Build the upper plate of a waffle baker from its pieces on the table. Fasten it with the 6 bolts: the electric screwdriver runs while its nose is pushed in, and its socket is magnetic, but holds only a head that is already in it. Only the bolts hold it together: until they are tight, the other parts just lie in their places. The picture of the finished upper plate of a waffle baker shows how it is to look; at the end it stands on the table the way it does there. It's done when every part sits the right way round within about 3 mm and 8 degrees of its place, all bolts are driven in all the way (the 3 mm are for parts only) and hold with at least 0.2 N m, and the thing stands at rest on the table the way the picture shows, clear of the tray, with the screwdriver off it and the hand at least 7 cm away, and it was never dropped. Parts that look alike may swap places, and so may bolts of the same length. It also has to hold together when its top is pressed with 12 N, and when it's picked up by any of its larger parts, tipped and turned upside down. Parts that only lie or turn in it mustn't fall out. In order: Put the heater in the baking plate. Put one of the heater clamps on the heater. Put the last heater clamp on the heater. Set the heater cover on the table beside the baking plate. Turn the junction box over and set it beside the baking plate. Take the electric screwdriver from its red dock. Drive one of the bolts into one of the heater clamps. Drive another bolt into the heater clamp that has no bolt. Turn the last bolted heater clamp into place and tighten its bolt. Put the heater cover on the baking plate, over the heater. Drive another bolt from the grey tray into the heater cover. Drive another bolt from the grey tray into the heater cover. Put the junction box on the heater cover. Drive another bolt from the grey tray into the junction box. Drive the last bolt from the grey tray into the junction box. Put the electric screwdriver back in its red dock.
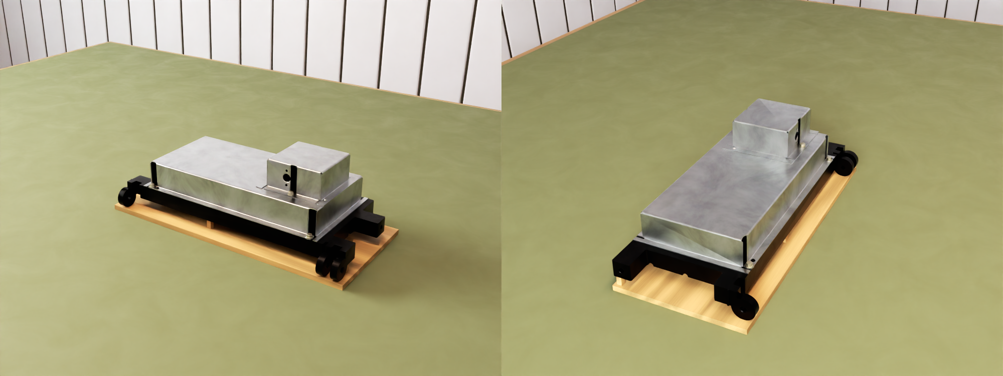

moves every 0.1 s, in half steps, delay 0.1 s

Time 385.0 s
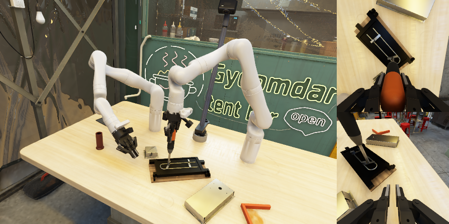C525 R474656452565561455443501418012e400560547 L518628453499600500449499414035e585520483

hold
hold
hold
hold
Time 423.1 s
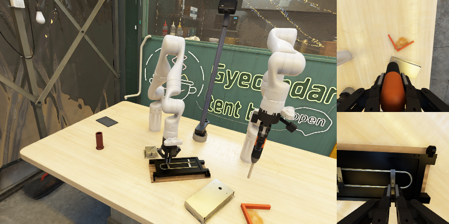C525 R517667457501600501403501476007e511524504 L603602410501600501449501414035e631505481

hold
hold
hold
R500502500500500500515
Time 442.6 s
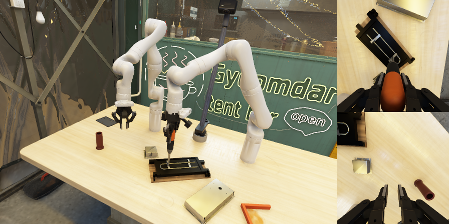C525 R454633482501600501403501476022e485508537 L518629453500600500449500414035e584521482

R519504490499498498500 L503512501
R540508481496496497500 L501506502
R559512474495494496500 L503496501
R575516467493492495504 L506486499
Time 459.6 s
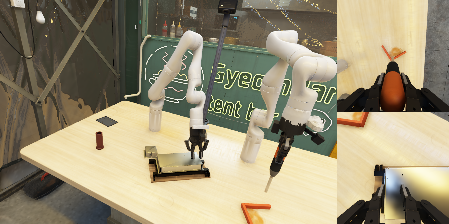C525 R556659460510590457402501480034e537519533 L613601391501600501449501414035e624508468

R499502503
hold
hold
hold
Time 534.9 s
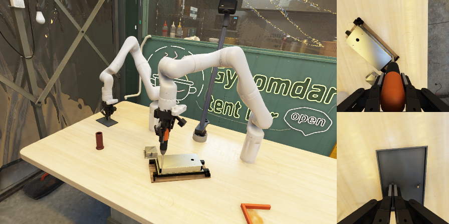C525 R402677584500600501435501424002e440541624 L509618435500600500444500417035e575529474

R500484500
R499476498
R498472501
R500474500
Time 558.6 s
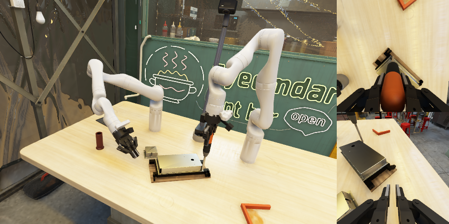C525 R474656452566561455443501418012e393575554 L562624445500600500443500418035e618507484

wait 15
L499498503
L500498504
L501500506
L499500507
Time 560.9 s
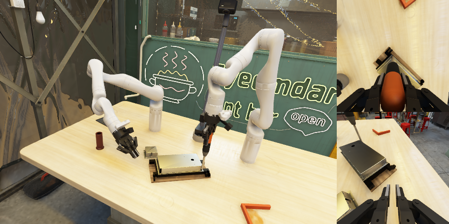C525 R474656452566561455443501418012e393575554 L562625446500600500443500418035e619507484

L501500502
hold
hold
hold
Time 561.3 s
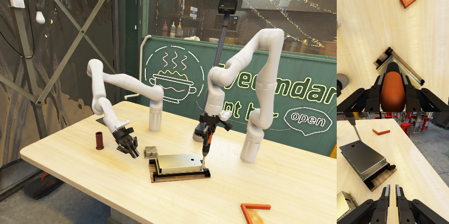C525 R474656452566561455443501418012e393575554 L562625447500600500443500418035e618507484

hold
hold
hold
hold
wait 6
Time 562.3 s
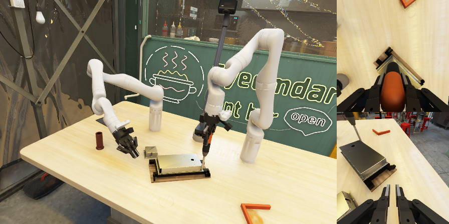C525 R474656452566561455443501418012e393575554 L562625447500600500443500418035e618507484

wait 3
L500502500
L500504500
L500504500
L500502500
L500502500
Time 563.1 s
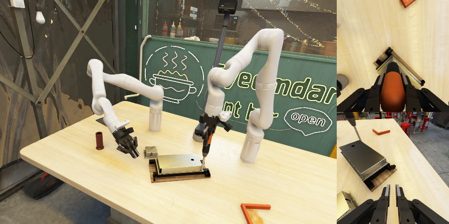C525 R474656452566561455443501418012e393575554 L562626447500600500443500418035e618507484

L500504500
L500504500
L501504502
L501504502
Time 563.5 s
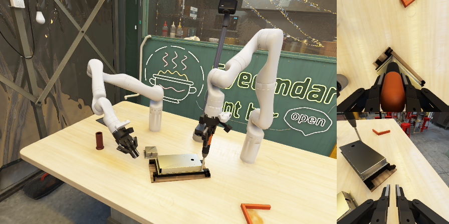C525 R474656452566561455443501418012e393575554 L562627447500600500443500418035e617507484

L501506502
L500498500
hold
hold
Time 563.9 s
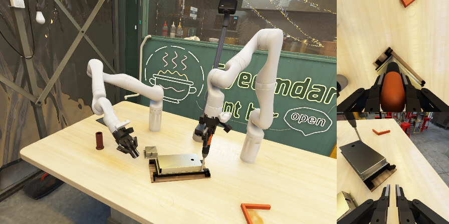C525 R474656452566561455443501418012e393575554 L562627447500600500443500418035e617507484

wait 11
L501502502
L504508503
L506512503
L506512503
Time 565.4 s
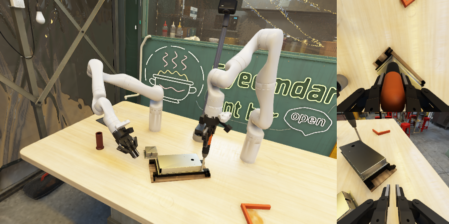C525 R474656452566561455443501418012e393575554 L562627447500600500443500418035e618507484

L504510503
L504510503
L504512503
hold
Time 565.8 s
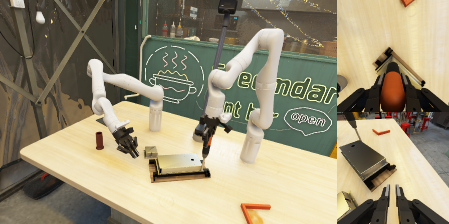C525 R474656452566561455443501418012e393575554 L562628447499600499443499418035e618507484

L505512504
hold
L506514503
hold
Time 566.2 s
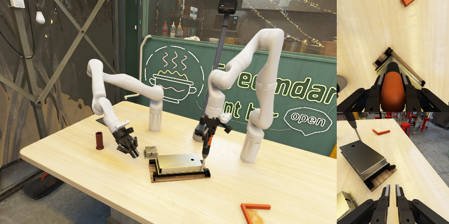C525 R474656452566561455443501418012e393575554 L562628447499600499443499418035e618507484

hold
hold
hold
L504514503
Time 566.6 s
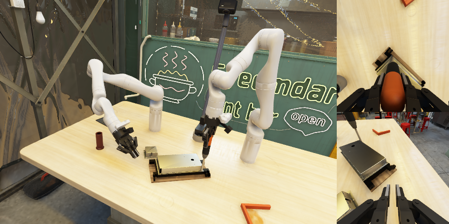C525 R474656452566561455443501418012e393575554 L562628447499600499443499418035e619507484

hold
hold
L506514503
hold
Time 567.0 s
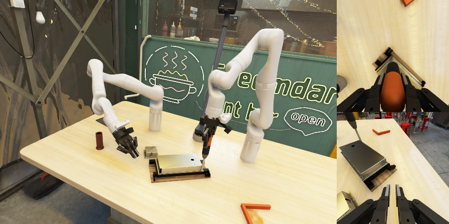C525 R474656452566561455443501418012e393575554 L562628447499600499443499418035e618507484

hold
hold
L505514504
hold
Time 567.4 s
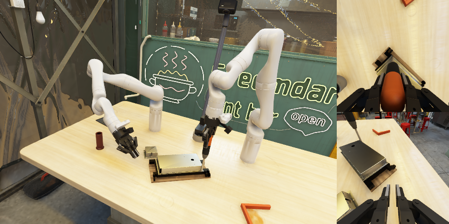C525 R474656452566561455443501418012e393575554 L562629447498600499443499418035e618507484

L505516504
hold
hold
hold
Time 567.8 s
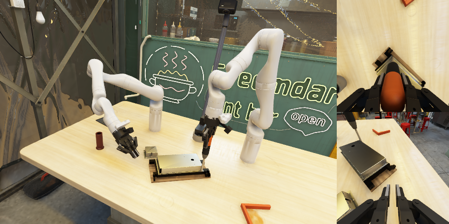C525 R474656452566561455443501418012e393575554 L562629447499600499443499418035e618507484

hold
hold
hold
hold
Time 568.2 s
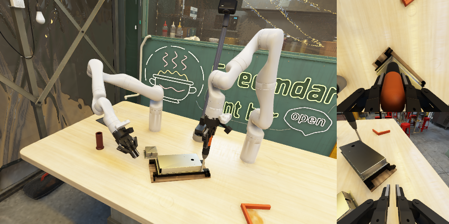C525 R474656452566561455443501418012e393575554 L562629447499600499443499418035e618507484

hold
hold
L506516503
hold
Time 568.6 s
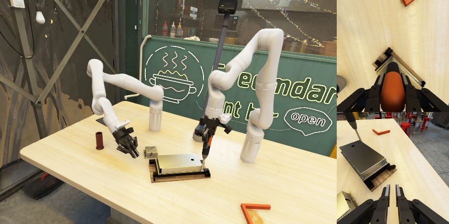C525 R474656452566561455443501418012e393575554 L562629447499600499443499418035e618507484

L505514502
hold
hold
L505514504
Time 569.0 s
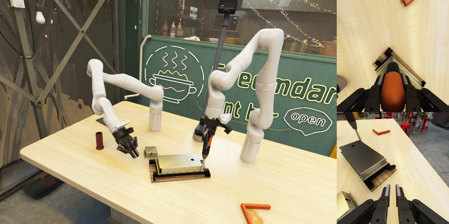C525 R474656452566561455443501418012e393575554 L562629447499600499443499418035e618507484

hold
hold
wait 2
L504514503
hold
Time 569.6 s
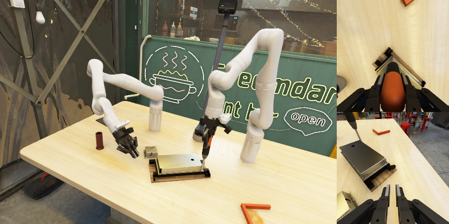C525 R474656452566561455443501418012e393575554 L562629447499600499443499418035e618507484

hold
hold
hold
hold
hold
L504512503
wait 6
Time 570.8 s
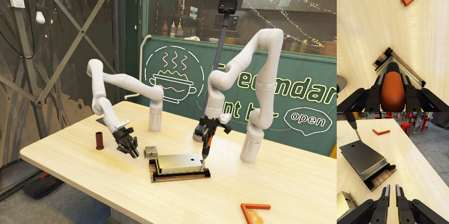C525 R474656452566561455443501418012e393575554 L562629447499600499443499418035e618507484

Le501502477
hold
hold
hold
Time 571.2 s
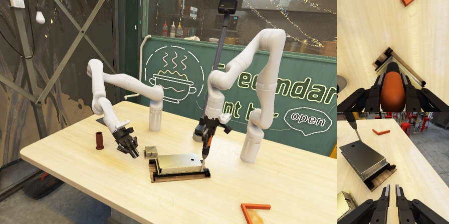C525 R474656452566561455443501418012e393575554 L562629447499600500443499418035e619507482

hold
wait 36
R500498500
R495494498
R489488497498502501500
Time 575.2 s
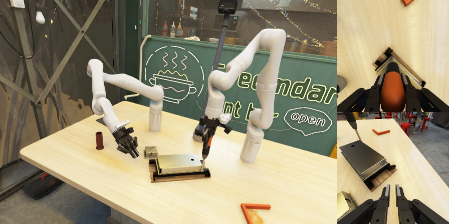C525 R474656452566561455443501418012e393575554 L562629447499600500443499418035e619507482

R484482495498504501500
R480474497496506502500
R475466495496506502500
R469460496496508502500
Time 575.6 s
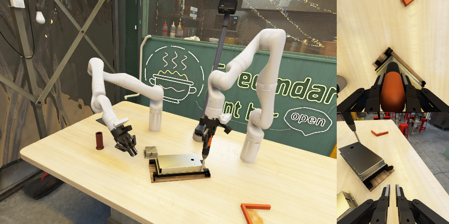C525 R472653452565560453442500419012e394572557 L562629447499600500443499418035e619507481

R466452495495508503500
R460446496495510503500e509476543
R458440497493510504500
R455434501494512505500
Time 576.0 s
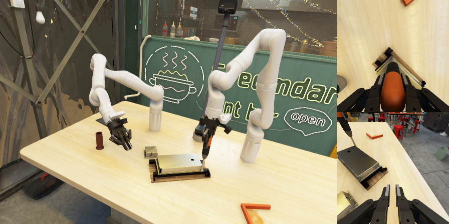C525 R464643451560560447436495423012e396567564 L562629447499600500443499418035e619507482

R456430503494512505500
R455424505494512505500e523468556
R454420511492512506500
R456416516492512506500
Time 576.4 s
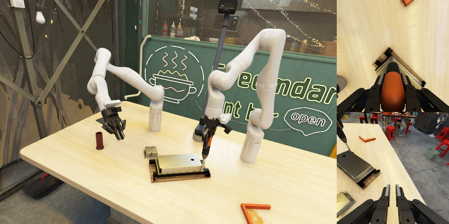C525 R456630451553560440431490429012e400559575 L562629447499600500443499418035e619507481

R460414519495514507500
R464412521495514507500e546454557
R470410525494514510500
R474412527495514512500e554458555
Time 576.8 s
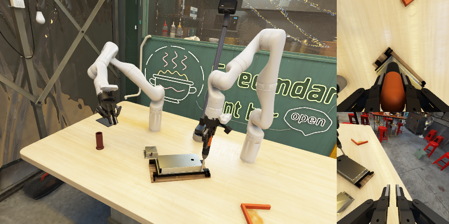C525 R446610455542559432424482437012e409550588 L562629447499600500443499418035e619507481

R482414530497512511500
R485416531498512510500
R494420532499512512500
R502424530501514511500
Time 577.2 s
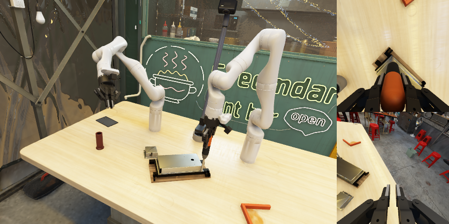C525 R442591462530561426420474446012e422540599 L562629447499600500443499418035e619507481

R509432529504514512500
R517440527504512512500
R525448525506510511500
R527456522508512511500
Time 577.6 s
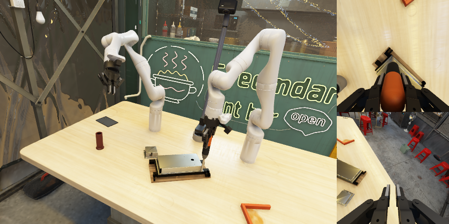C525 R443578467518564425418468453012e440529606 L562629447499600500443499418035e619507481

R532464517510512511500
R536476513512512510500
R537484510514510509500
R539494506515510508500e576464476
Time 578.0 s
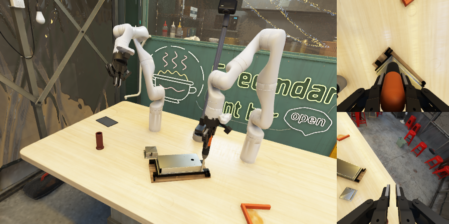C525 R450569472505570429416464459012e457520607 L562629447499600500443499418035e619507481

R538502503517512507500e579464470
R538514500519512506500e574466461
R536520499518512504500e565470457
R535528498520510503500e559474453
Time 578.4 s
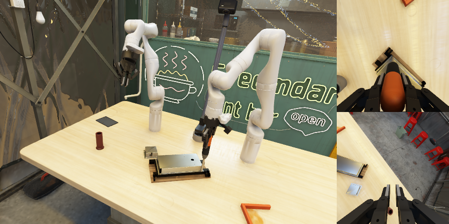C525 R458569473495578438415464462012e473513601 L562629447499600500443499418035e619507481

R534534496521510500500e551476446
R531538495521510500500e546478442
R527542495522512500500
R525546496521512498500e532484440
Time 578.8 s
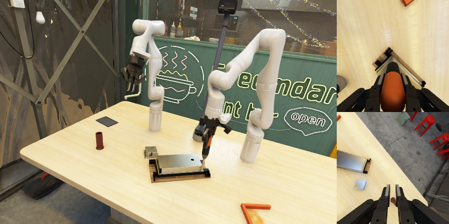C525 R464575472490585448413467463012e485508591 L562629447499600500443499418035e619507481

R523546497520510496500
R522546500520510496500e521490441
R521546500520510496500
R519548501520510494500
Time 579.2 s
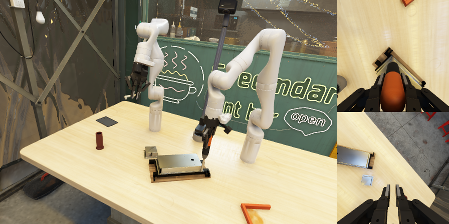C525 R470585472487593465409475466012e490505578 L562629447499600499443499418035e619507482

R517544502519510492500
R517542502519510492500
R514538504517508493500
R514538504514508493500
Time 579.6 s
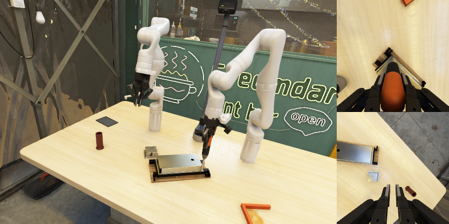C525 R473595472490597479406484471012e491504567 L562629447499600499443499418035e619507482

R513534507514508493500
R511532508514508493500e487502462
R510526506512508493500
R510526506511508492500
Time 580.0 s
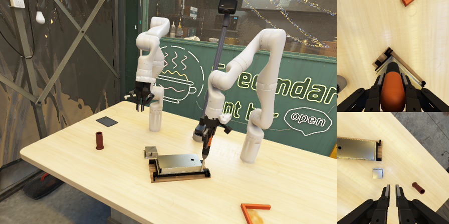C525 R476601473493599489404490474012e490504559 L562629447499600500443499418035e619507482

R510526506511506492500
R507518505508504494500
R506514503508504494500e485502481
R505512504506504495500
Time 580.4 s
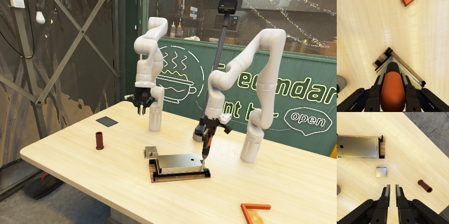C525 R478606474498600497402497478012e488505553 L562629447499600500443499418035e619507482

R504508503505502497500
R504506503504502498500
hold
R500502500
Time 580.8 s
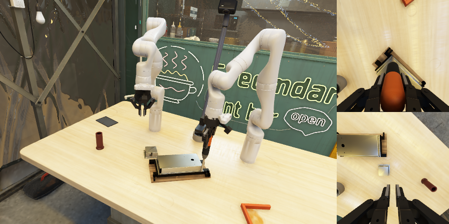C525 R479608475500600501402501480012e486505550 L562629447499600500443499418035e619507482

hold
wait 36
R500500500500500500506
R503510501 L504510503
R506522503500500500519 L504508503
